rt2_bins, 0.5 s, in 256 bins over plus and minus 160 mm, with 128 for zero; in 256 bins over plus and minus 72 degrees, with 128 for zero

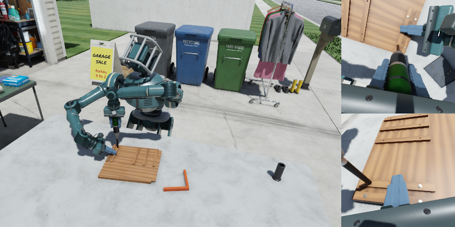R 446 -33 35, -34 74 -58, 91 42 0, 0. L 385 -41 186, 1 0 -100, 26 -97 0, 35. Base. Camera 1360 533 930, -83 -21 -51, -27 96 4

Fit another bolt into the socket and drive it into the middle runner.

0 128 128 128 128 128 128 255 128 128 137 128 128 128 255 128 128 128
